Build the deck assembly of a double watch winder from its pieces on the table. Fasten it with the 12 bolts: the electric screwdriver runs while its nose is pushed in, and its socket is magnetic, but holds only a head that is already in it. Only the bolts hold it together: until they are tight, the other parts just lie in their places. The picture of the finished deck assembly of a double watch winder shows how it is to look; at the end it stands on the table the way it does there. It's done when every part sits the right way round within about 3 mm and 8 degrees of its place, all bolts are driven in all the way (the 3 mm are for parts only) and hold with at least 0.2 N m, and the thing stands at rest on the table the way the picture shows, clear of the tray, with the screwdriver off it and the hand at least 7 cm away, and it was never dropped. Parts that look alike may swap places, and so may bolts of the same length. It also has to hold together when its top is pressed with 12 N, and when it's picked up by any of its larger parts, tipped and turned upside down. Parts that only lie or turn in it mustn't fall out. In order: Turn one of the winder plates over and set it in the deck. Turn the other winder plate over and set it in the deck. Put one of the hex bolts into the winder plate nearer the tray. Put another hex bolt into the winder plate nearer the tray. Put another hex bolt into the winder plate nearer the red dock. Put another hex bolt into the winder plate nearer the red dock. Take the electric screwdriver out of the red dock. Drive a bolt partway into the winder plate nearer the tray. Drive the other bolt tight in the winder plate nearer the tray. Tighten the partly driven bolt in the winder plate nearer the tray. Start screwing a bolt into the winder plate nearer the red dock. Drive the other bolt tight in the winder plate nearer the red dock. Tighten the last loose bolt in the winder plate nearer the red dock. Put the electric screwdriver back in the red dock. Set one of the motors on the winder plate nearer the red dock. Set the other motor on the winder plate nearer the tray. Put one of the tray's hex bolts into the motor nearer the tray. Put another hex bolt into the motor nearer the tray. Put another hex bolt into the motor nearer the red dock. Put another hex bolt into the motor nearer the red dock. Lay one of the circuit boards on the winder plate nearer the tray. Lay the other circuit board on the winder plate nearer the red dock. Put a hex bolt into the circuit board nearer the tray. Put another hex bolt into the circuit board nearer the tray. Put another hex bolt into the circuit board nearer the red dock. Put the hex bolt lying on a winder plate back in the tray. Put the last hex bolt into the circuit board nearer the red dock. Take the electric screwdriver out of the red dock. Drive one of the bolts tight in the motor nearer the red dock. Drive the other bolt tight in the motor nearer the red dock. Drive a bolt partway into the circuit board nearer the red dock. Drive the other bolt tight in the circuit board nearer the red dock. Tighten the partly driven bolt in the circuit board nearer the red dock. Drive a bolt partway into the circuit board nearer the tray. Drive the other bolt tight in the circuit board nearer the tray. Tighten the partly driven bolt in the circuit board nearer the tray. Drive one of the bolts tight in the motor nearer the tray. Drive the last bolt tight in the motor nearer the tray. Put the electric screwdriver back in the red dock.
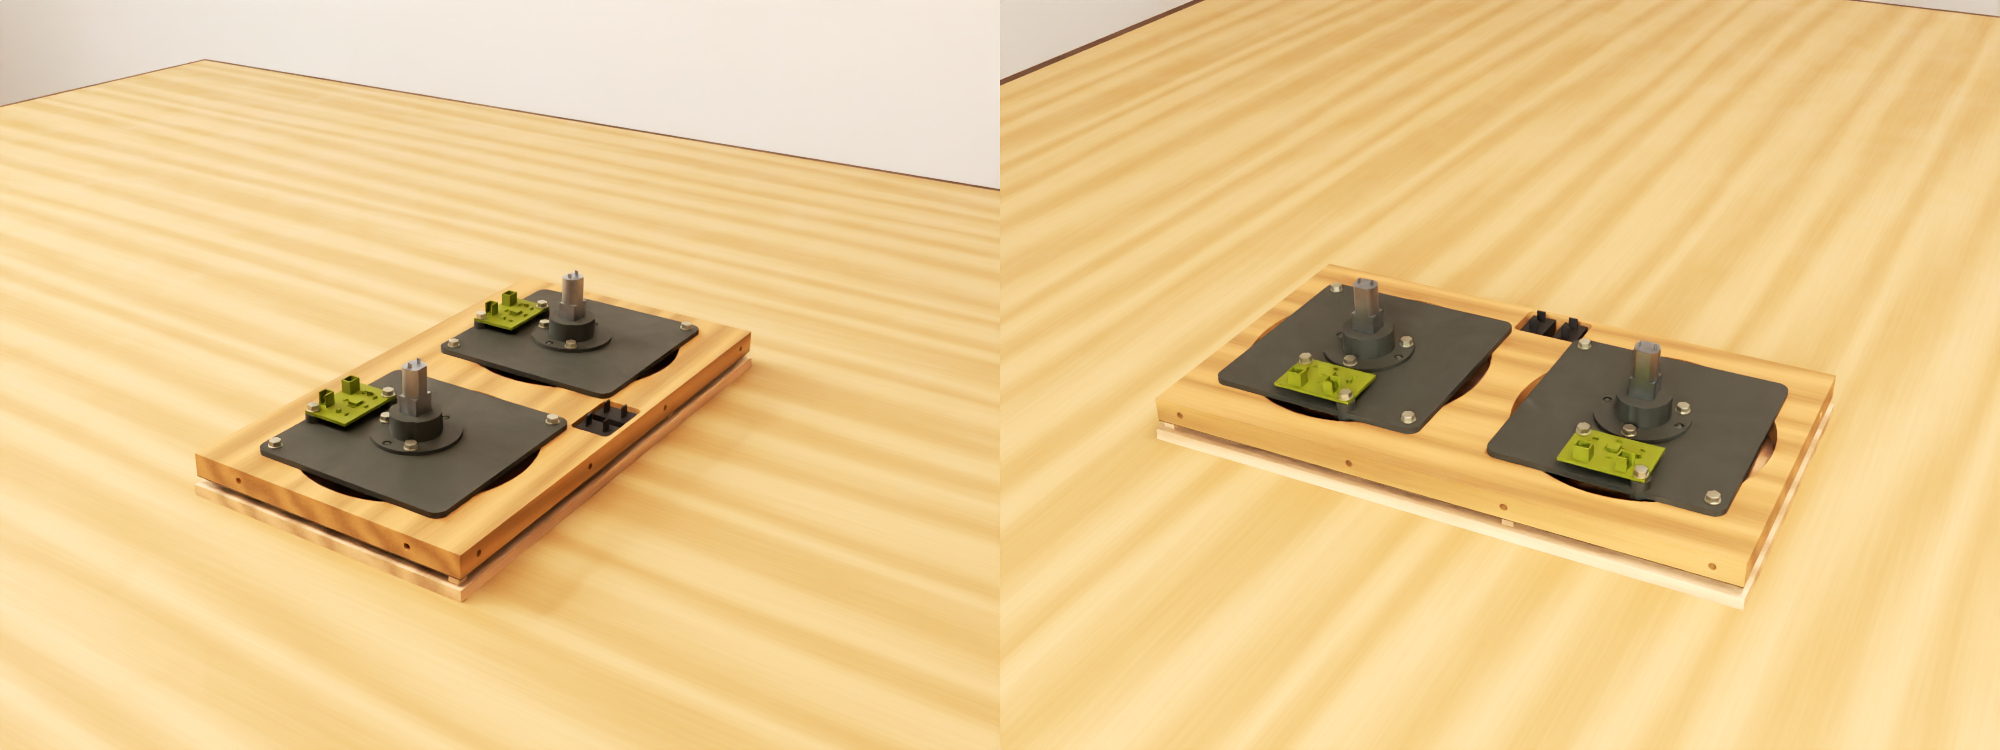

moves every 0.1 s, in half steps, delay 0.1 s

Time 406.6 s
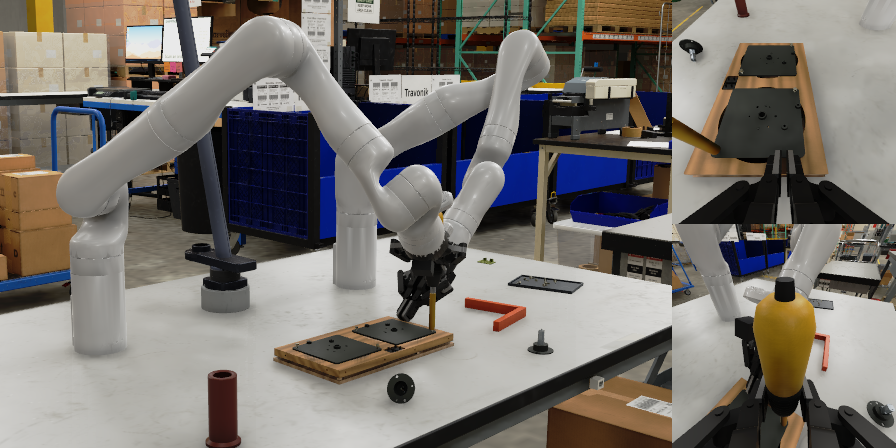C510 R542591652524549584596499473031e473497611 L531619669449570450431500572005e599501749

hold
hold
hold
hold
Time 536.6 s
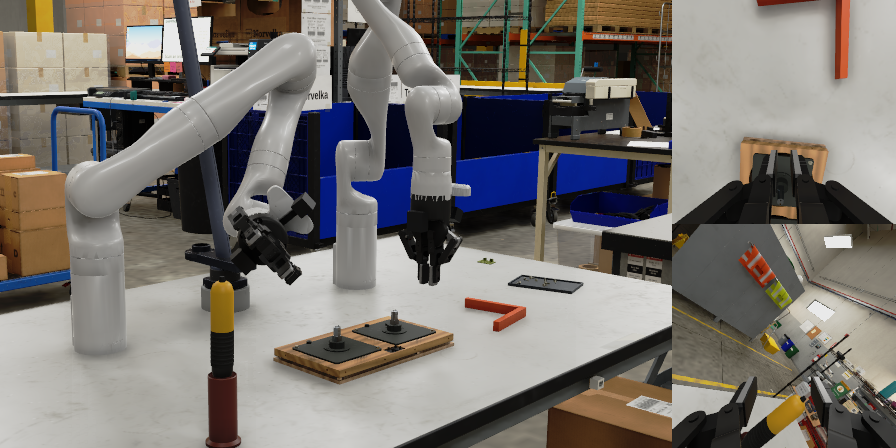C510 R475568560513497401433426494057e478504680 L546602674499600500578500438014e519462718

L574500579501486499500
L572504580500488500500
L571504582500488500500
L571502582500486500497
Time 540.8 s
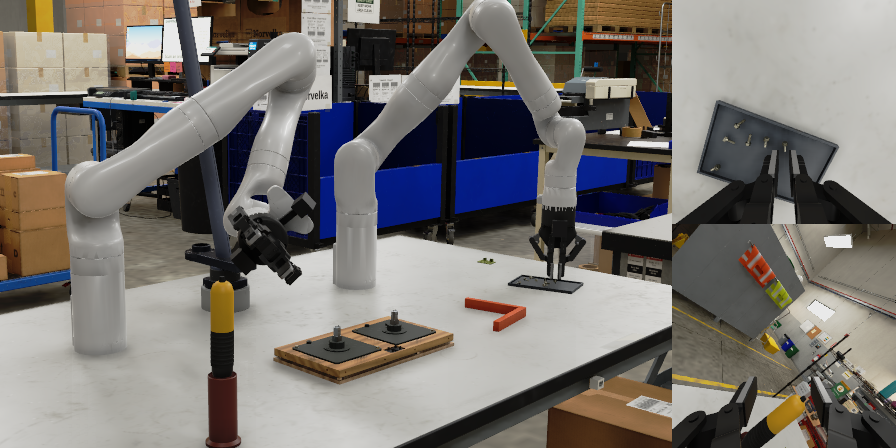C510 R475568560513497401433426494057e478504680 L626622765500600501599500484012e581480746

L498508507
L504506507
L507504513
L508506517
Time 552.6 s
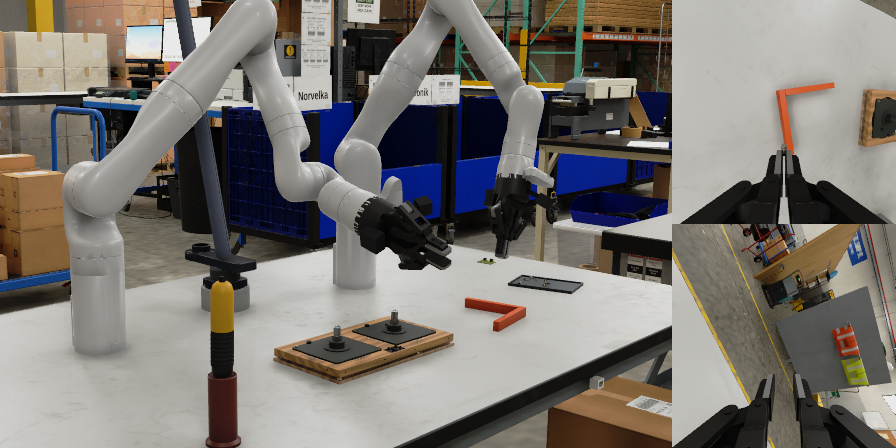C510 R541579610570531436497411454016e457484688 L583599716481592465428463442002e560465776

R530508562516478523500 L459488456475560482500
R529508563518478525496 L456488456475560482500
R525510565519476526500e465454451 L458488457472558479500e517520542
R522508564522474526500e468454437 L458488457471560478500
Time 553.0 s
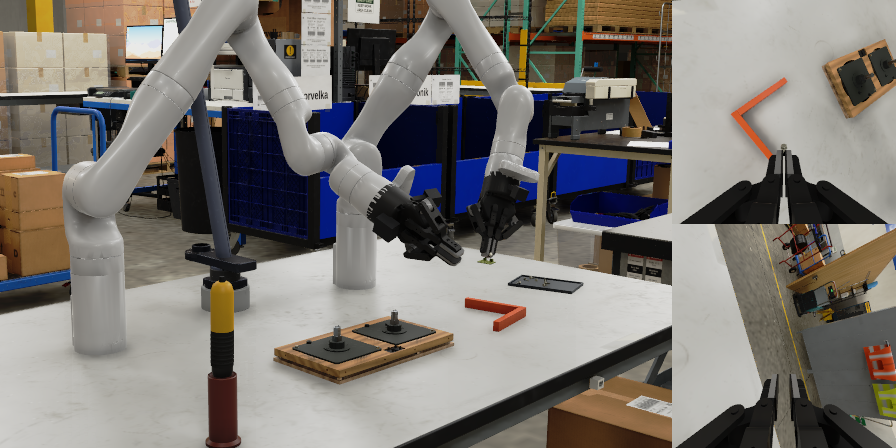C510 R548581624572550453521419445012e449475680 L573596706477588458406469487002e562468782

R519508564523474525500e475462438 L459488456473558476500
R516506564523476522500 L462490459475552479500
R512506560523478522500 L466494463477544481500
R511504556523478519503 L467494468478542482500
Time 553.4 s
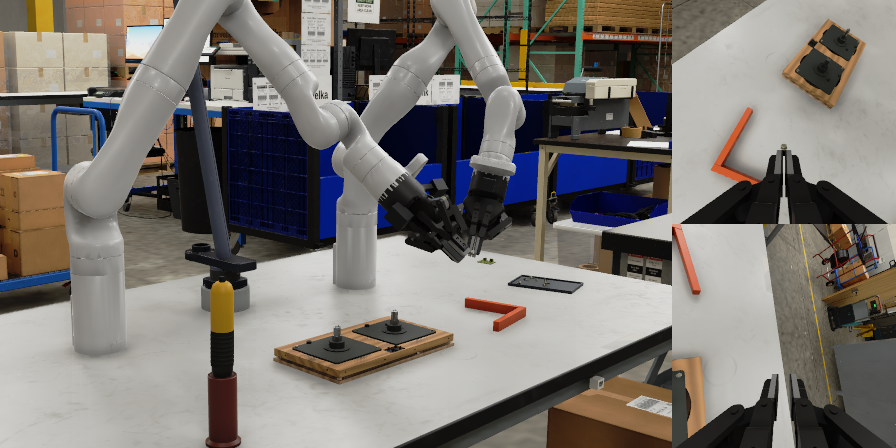C510 R551583638569568475544434439012e445469672 L565594698473584452405486529002e568473788

R511506558526478519500 L471496472482536484500
R512508568530474521500 L482498478486524488500
R510508575533472524495e522498427 L486500485490516493500
R506508577537472523500 L493498493494510497500
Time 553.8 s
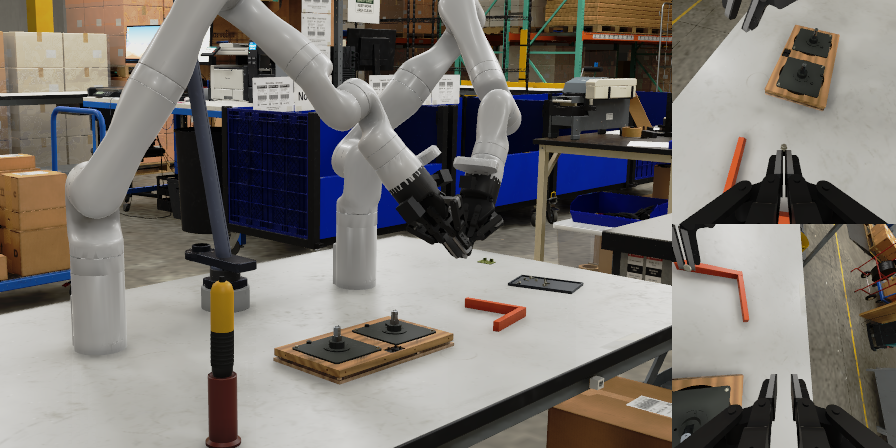C510 R553584653559580503564455437015e447468661 L561594693471581449413499549002e572476790

R503508579542472521500e540514414 L497498497497504500500
R501508584546472520506e548526411
R501506592550472519500
R500512588548474516500
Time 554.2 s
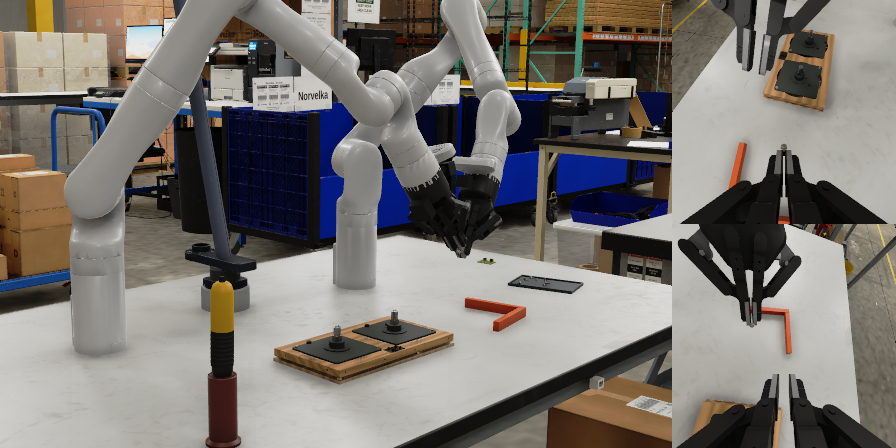C510 R554585674541580544582488444011e456473645 L561594693470581449414500550002e572477791

R503520571538482511500
R508526550522490506500
R509528533511496503500
R508524517
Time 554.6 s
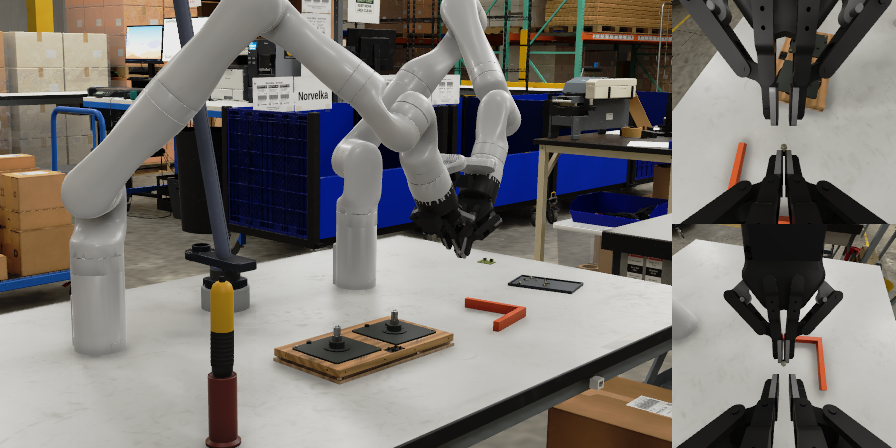C510 R555589684534575557586499449011e466481639 L561594693470581449414500550002e573477791

R507516507
R504508504
hold
R500502500
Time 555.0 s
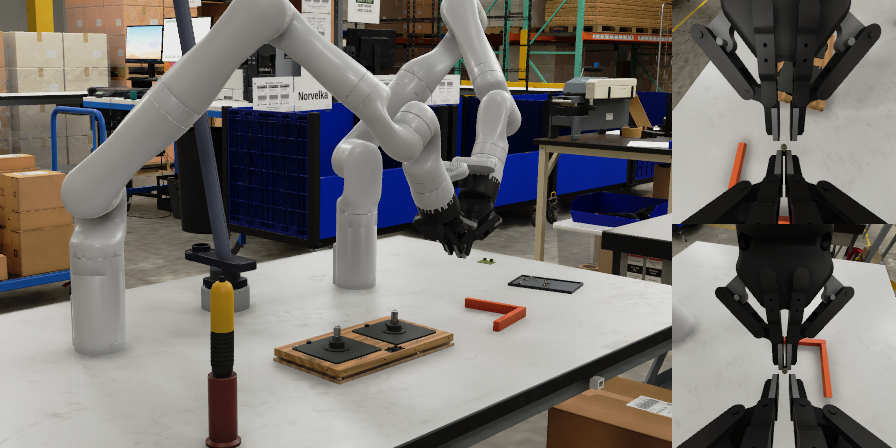C510 R556591685535574557586499449011e467482639 L561594693470580449414500550002e573477791

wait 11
R501500501
R501502501
R503504506
R504506507
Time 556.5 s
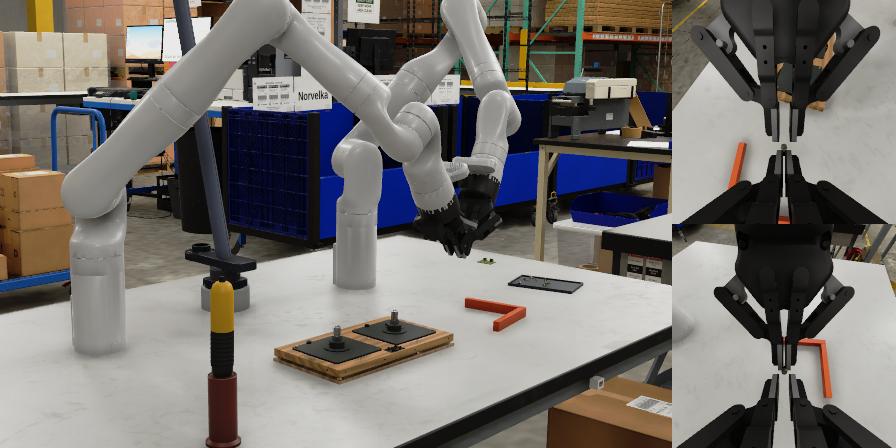C510 R556592685535574557586499449011e468483639 L561594693470580449414500550002e573477791

R504506507
R503506503
R501504501
R501502501
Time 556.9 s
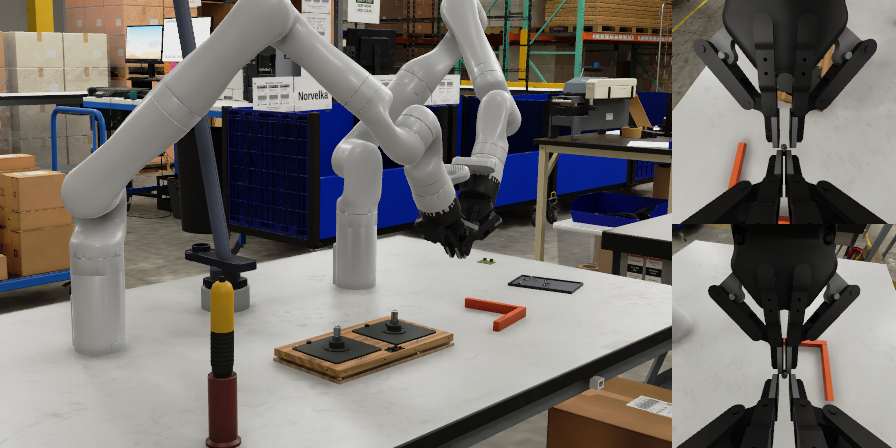C510 R556593686535574557586499449011e469483640 L561594693470580449414500550002e573477791

hold
hold
hold
R500500500500498500489
hold
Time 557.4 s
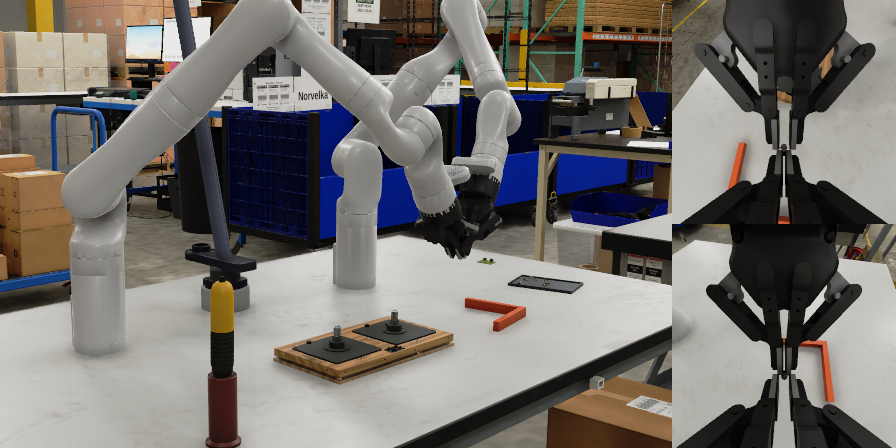C510 R557593686535574557586499449011e469484640 L561594693470580449414500550002e573477791

hold
hold
L500500500
hold
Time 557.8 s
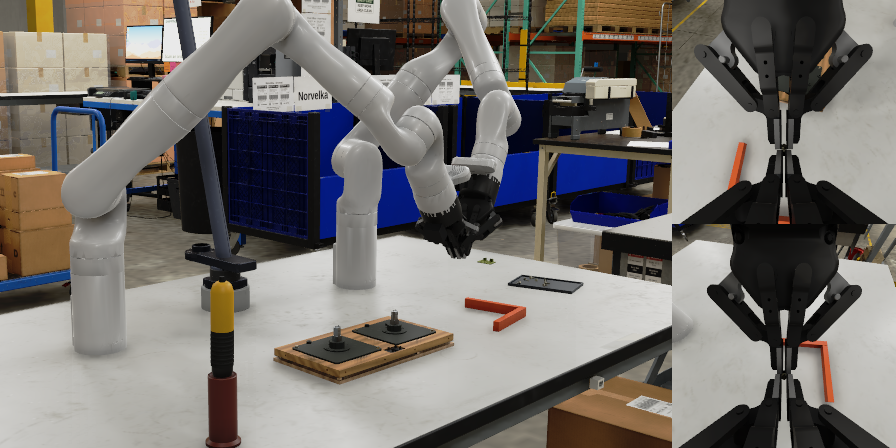C510 R557593686534574557586499450005e469484639 L561594693470581449414500550002e573477791

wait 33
L500500500500500500514
L500500500500500500503
hold
R499496499 L503498503
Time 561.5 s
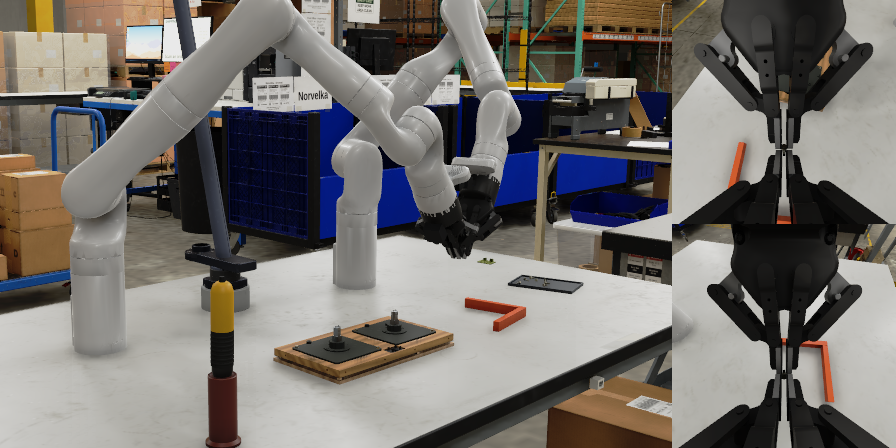C510 R556593686534574558586499450005e469484639 L561594693470581449414500550008e573477791

R499490493 L505496509
R495482486 L511490517
R489480480497496497500 L517486528501502499500
R484480477490484490500 L530490541503506494500
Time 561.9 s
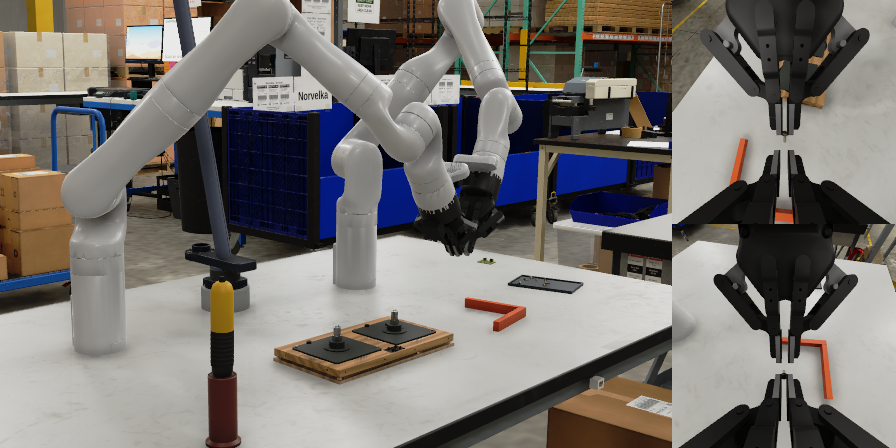C510 R555590684534575557587498451005e467482638 L563592696470581449414500551008e570476794

R481486480481468482500 L538498549505508490500
R479496484474456475500e485488484 L546508555505512487500
R482504484471450469500 L550518557508516485500
R481510482469446469500 L555524559509518483500
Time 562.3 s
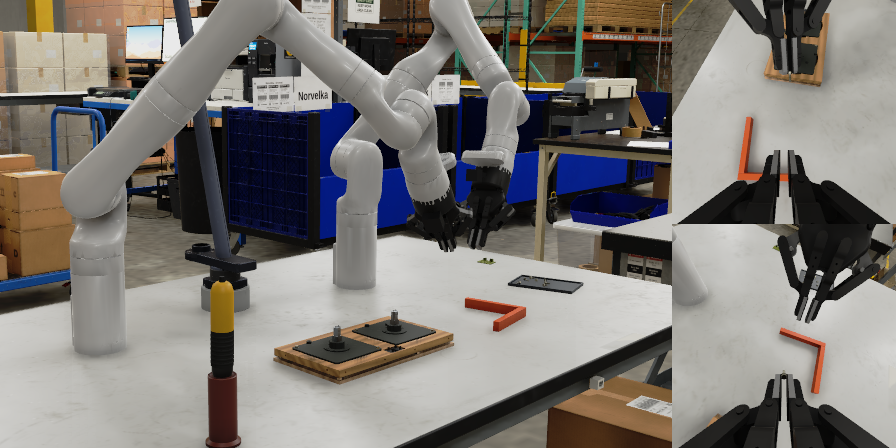C510 R551589679532578554595475480005e463479635 L573593708474585454419506558008e566476799

R481510485470444471500 L552522558510520485500
R483508488470444471500 L552522558510518485500
R482510484471442472500 L555520559512518483500
R481508488471440472500 L556520563512520483500
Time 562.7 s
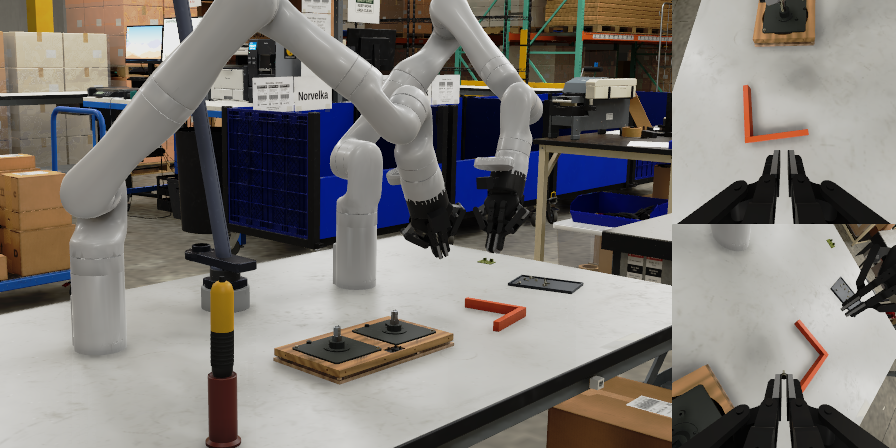C510 R547591676527583548585456528005e462478634 L584598721479591464429511569008e567477801

R481508485470440473500 L557520561512520483500
R479510489471438475500 L555522559513520485500
R479510487471438475500 L555522556513520485500
R481508485473436476500 L555524556512522486500
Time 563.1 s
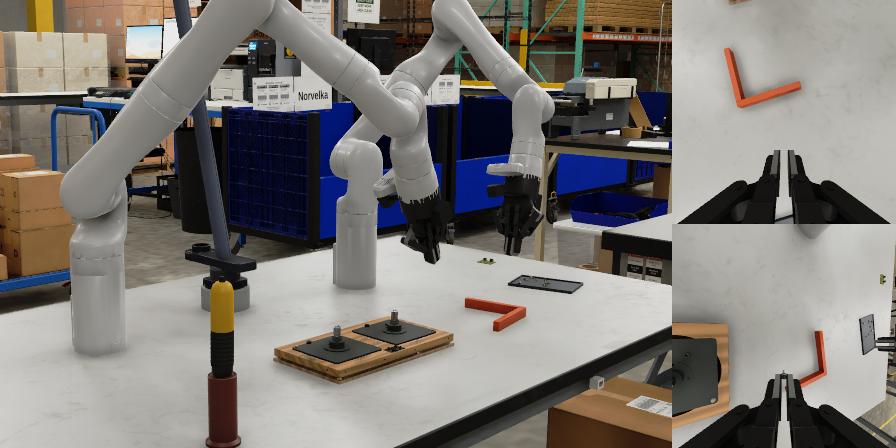C510 R543593673524588542552452571005e460477633 L596602734485595474441512580008e568479803

R482508484474436478500 L556524557512522486500
R482510484475436479500 L555522559515520486500
R479510487475434482500 L553522560515520486500
R479508487477434484500 L553522560513522488500
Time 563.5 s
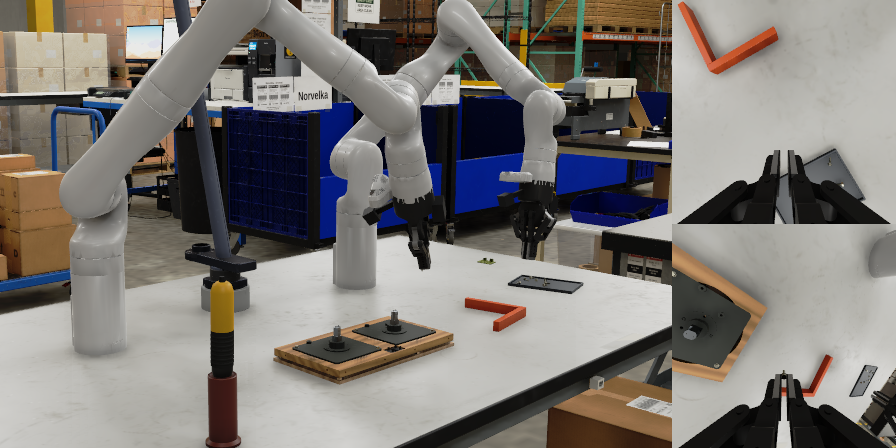C510 R539595670519592535503464593005e460476631 L608607746491598485456510589008e571482804

R482510484477434484500 L554522561515522489500
R482512484478432485500 L555522559515520489500
R479510487479432487500 L546526550513518491500
R479508487478432488500 L542530545512516492500
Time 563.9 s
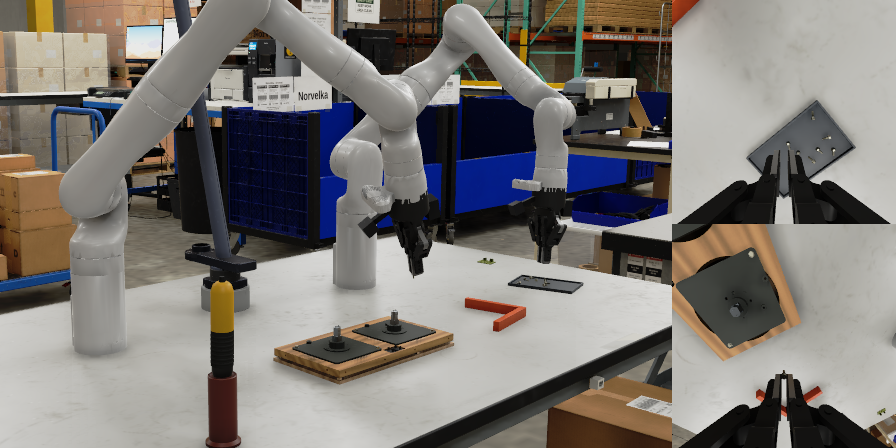C510 R535597667514595528453482586005e460477629 L619612759497600495471504595008e575485804

R481508485479430489500 L530534532509512495500
R481510485481430491500 L516536518504506496500
R481512482482432492500 L506532503503504497500
R481512488483432494500 L500522500
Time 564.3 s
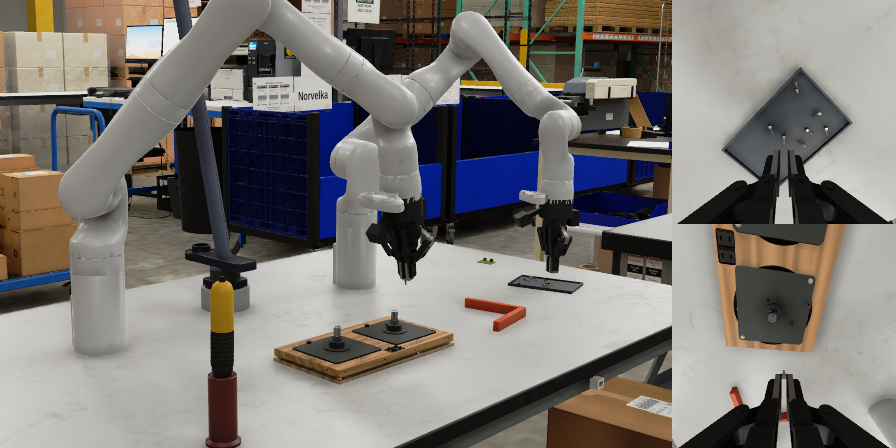C510 R531599664509598520415498552005e460478627 L624619764499600499477500597008e579490804

R481510488483432494500 L501512499
R481510485485432495500
R482508484486432497500
R481508485486432499500
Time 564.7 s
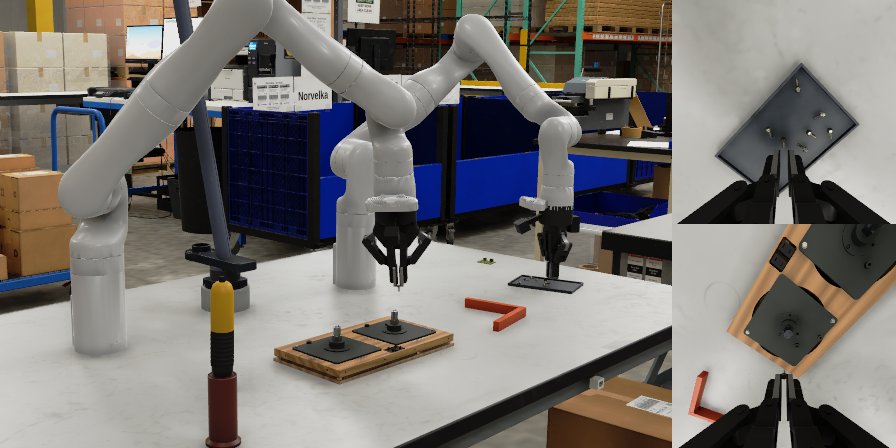C510 R527601661505599512400505503005e461479624 L624621763499600500477500597008e580490804

R482508487486432499500
R481510488487430501500
R482514487489430502500
R481518485487432504500
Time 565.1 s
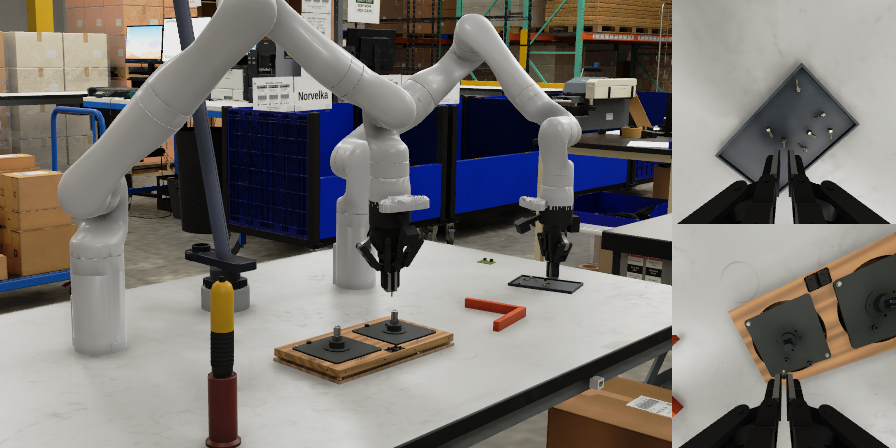C510 R523603658501600504412503452005e463481621 L624621763499600500477500597008e580490804

R485532490490448504500
R493542496496470501500
R496546498499488501500
R499538499
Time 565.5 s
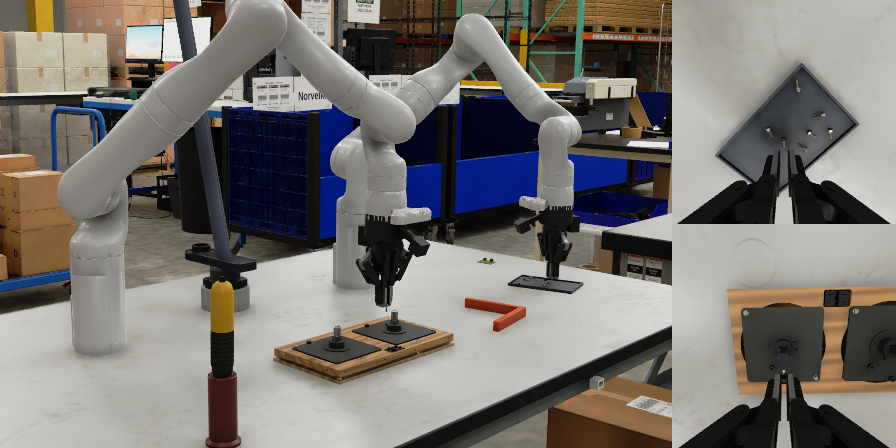C510 R520611657498600500428499430005e467486620 L624621763499600500477500597008e580490804

R500526500
R500514500
R501504501
hold
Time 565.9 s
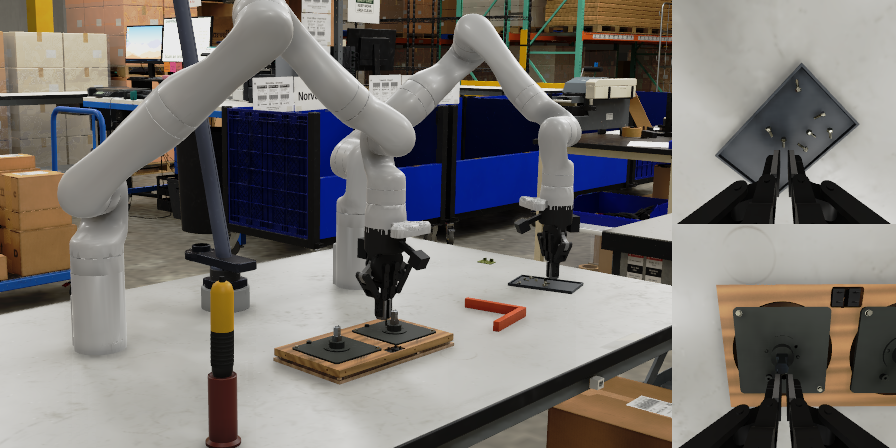C510 R520615657499600500428499430005e469488620 L624621763499600500477500597008e580490804

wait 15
L500502500
R501504501 L500504500500498500500
R503506503 L500508500
R503506503 L501514499
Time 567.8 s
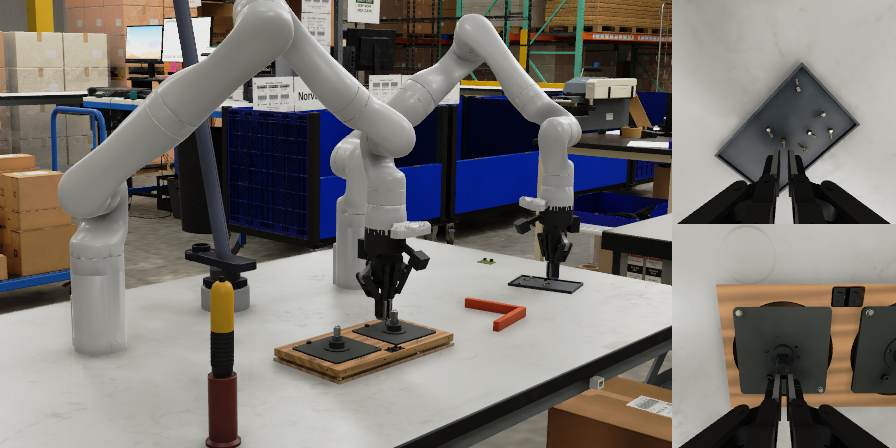C510 R521615657499600500428499431005e469488621 L624622763499600500476500597008e581490804

R501504501 L501516499500498500500
R500504500 L500514500
R499504499 L500508500
L500506500
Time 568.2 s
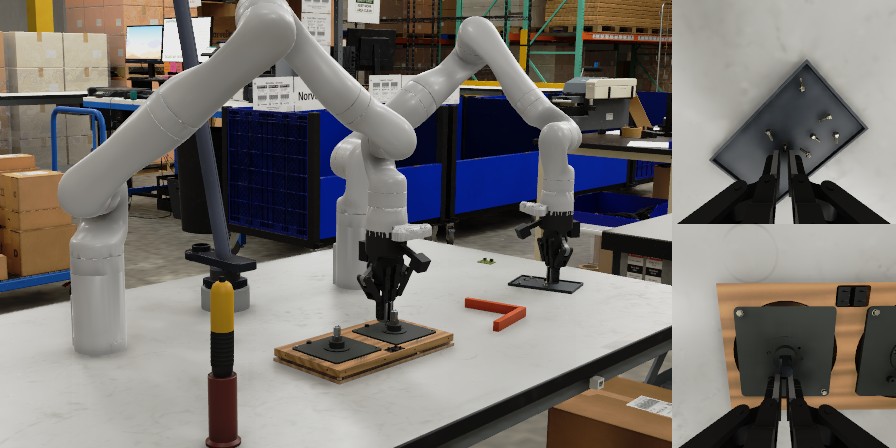C510 R521616657499600500428499430005e469488621 L624625763499600500475500597008e582492803

R499504499 L501504499
hold
R499506499
hold
R499506499500498500500
hold
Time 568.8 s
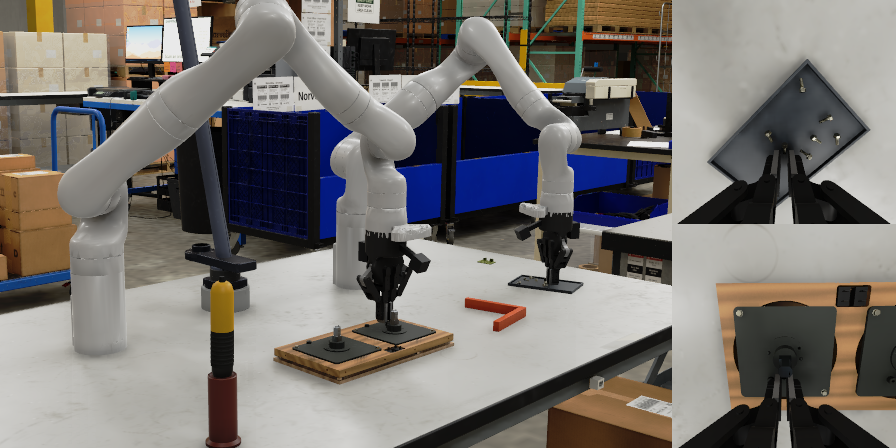C510 R521616657499600500429499430005e469488621 L624625763499600500475500597008e582492803

R500506500500500500500
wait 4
R499504499
R497502500 L500504500500500500495
hold
R497502500
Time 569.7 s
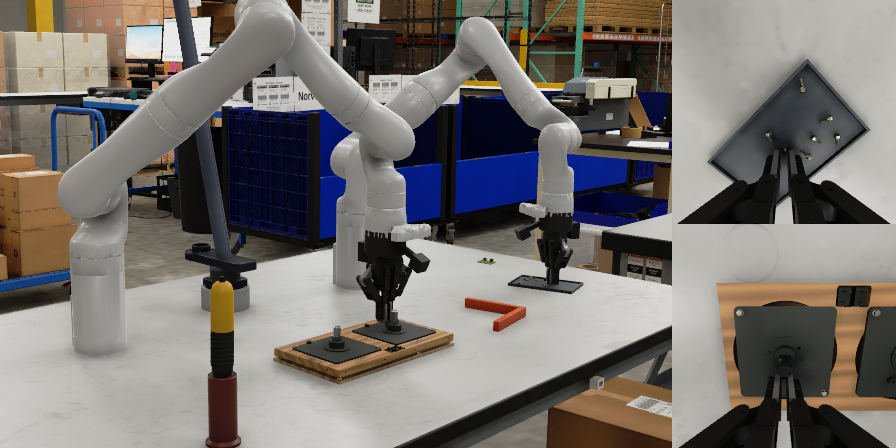C510 R520616657499600500428499430005e469488621 L624625763499600500475500597008e582492803

R499502501
hold
R499500501
hold
R500500500
R501500499
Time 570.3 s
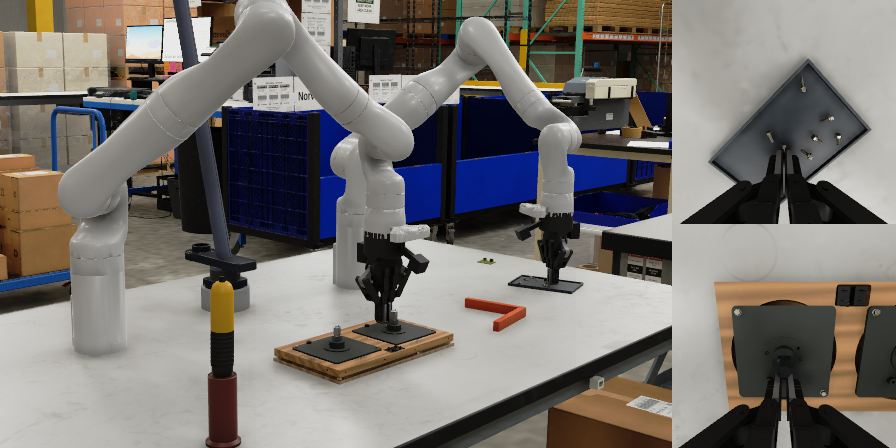C510 R520617657499600500429499430005e469488621 L624625763500600500475500597002e582492803

hold
hold
hold
R499500499
hold
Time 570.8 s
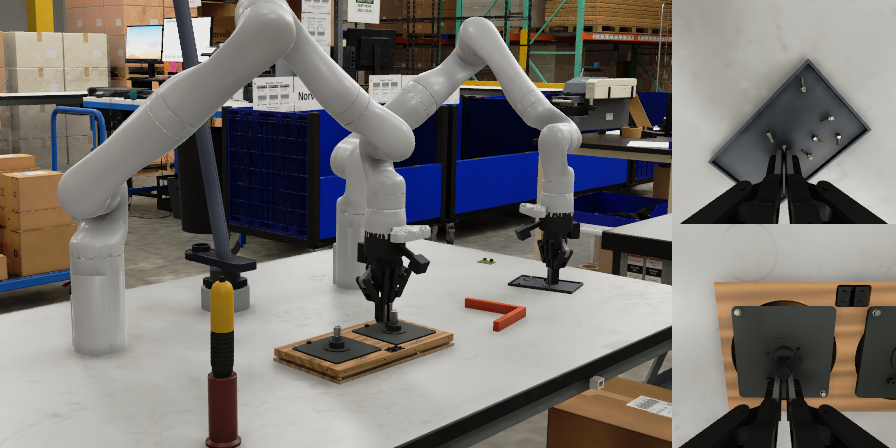C510 R520617657499600500429499430005e469488621 L624625763500600500475500597002e582492803

R500500500
hold
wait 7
R500502500
R500504500
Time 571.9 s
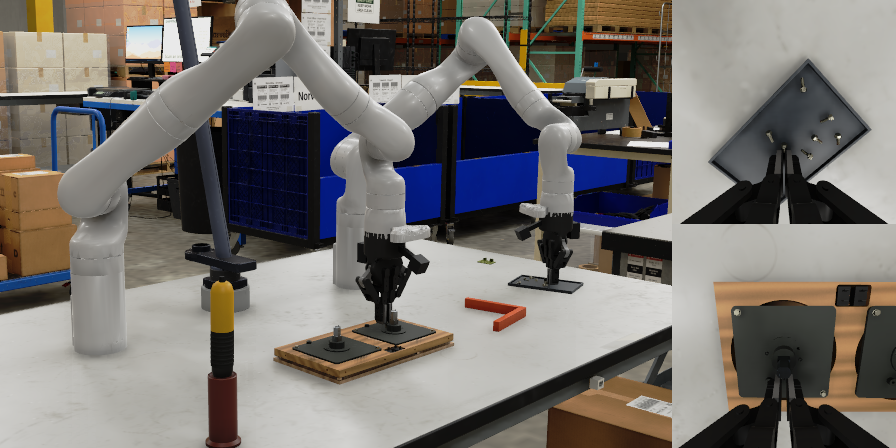C510 R520617657499600500429499430005e469488621 L624625763500600500475500597002e582492803

hold
hold
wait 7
R500502500500500500514
R500502500500500500505
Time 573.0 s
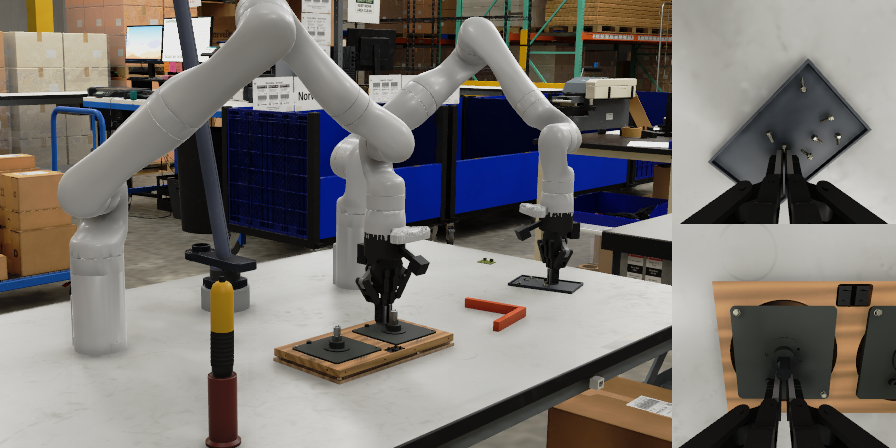C510 R520617657499600500429499430005e469489621 L624625763500600500475500597002e582492803

hold
hold
hold
hold
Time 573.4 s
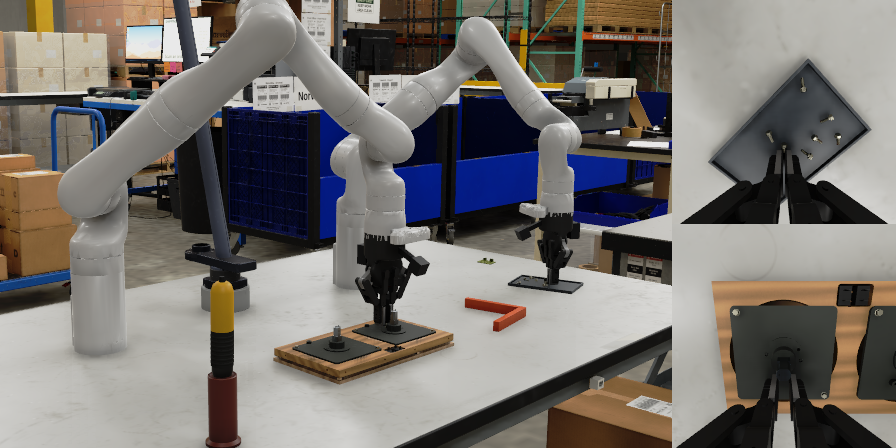C510 R520618657499600500429499430011e470489621 L624625763500600500475500597002e582492803

R500496500 L499502501
R500492500 L499496501
R501482501 L496484498
R500466500 L495468494497498500500e481486509
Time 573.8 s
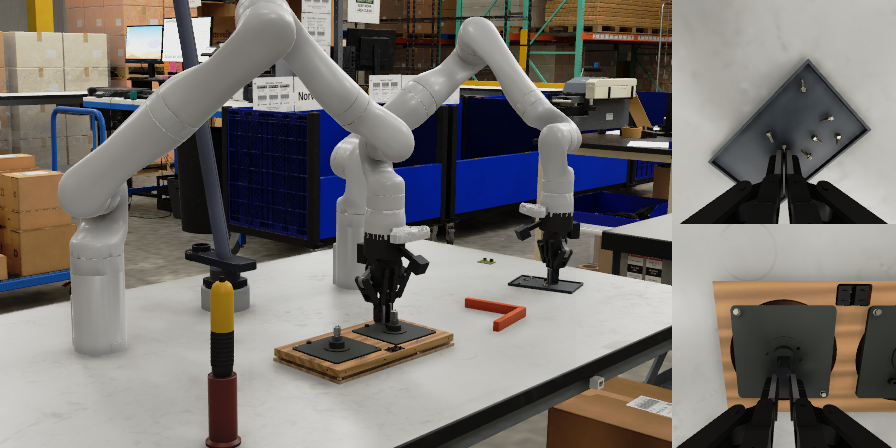C510 R520616657499600500429499430011e469488621 L624624763499600500475500597002e582491803

R501450501500508500500 L486456483496494501500
R507444504503520500500 L467454468491488505500
R510454510507536499500 L455458449490486507500
R514470509509554497500 L447468446488482511500
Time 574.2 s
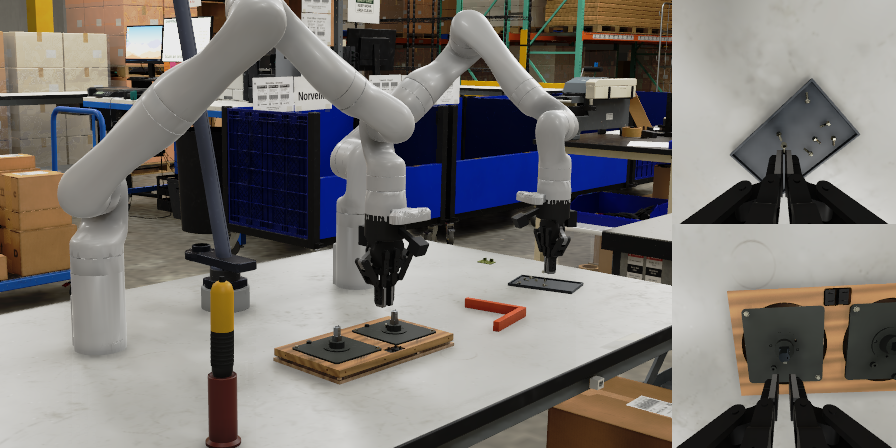C510 R521606658500600501422501438011e464483621 L619615758498600496469504595002e576485803

R515484510510564499500 L448472442488482511500
R517488512513568499500 L450476443488482511500
R518490513513568499500 L453476443487482509500
R518490513514568501500 L453478443488482511500
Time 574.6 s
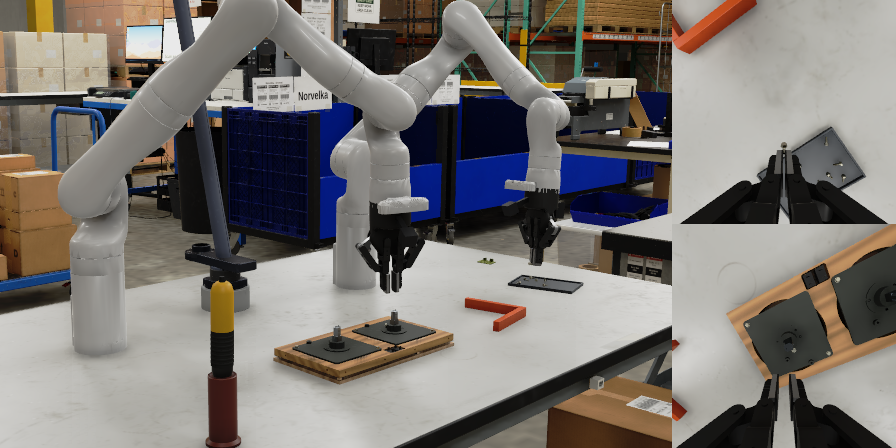C510 R525602660503600509402505481011e462480623 L608609746492599487456508589002e572481802

R519488515515570502500 L454478442488482511500
R521486511514570503500 L450480440487482512500
R519490512515570505500 L450480440487482512500
R519490512518570505500 L448484442488482514500
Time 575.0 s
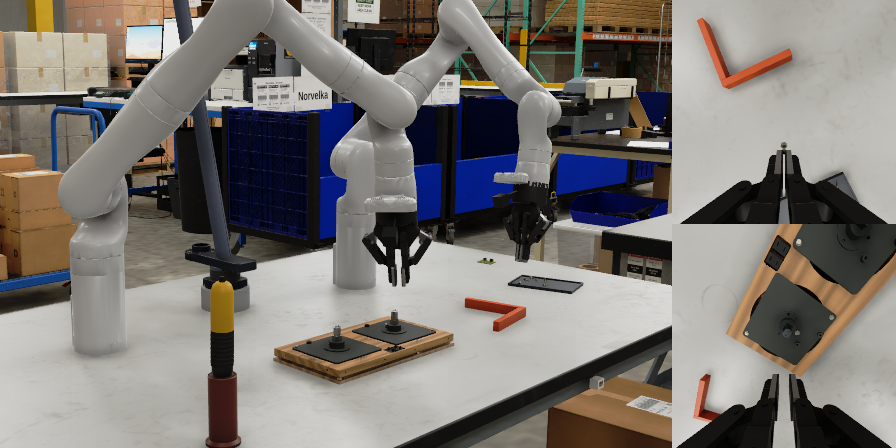C510 R529600663507598516406502533011e460478626 L597605733487596477443511582002e570479800

R519490512518570508500 L450484440490482512500
R518490513519568509500 L448482442490482512500
R519490515519568509500e495492515 L448480439488484514500
R518490513519570512500 L446480439490482515500
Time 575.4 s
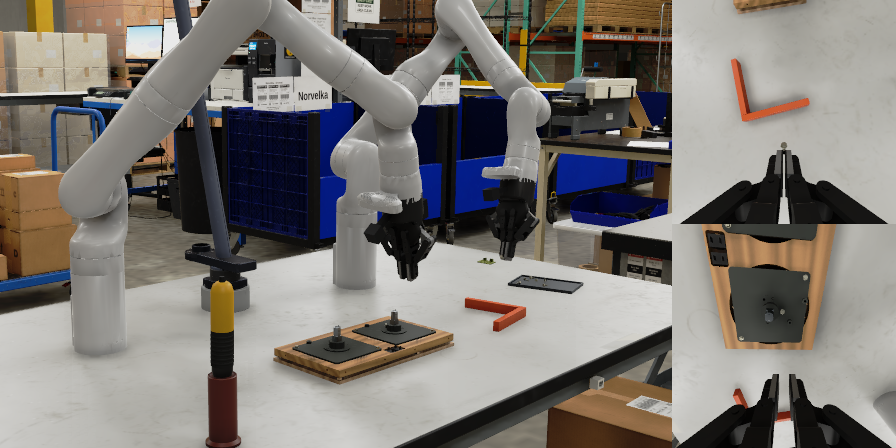C510 R534598665512596524436489576011e460477628 L586601720481593468432511572002e569477797

R518488516522570512500 L441482437489482518500
R519488512522570515500 L440482436488482517500
R519490512523570516500 L439484434489482518500
R519490515525568518500 L442486434489482518500
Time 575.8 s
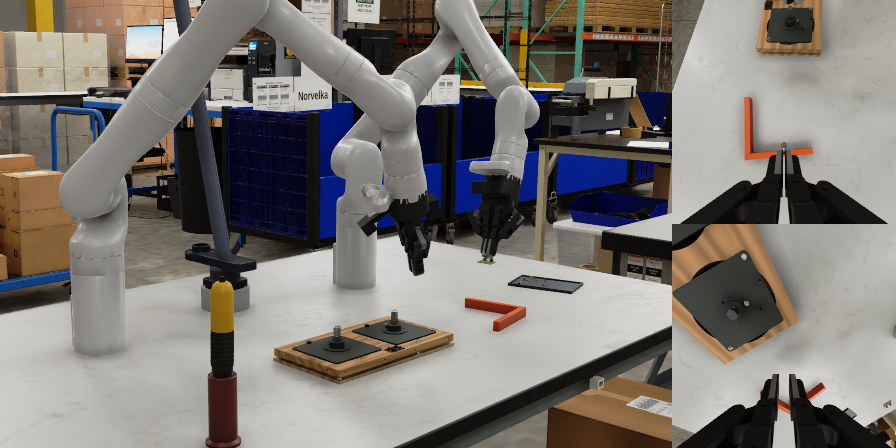C510 R538595668517593532485471594011e459476631 L573597706475588458422507562002e570476794

R519488512525568518500 L444488437489482518500
R519486512526568519500 L452492449491486514500
R518488513526566522500 L470494465494490508500
R519490512526564522500 L484496480497494506500
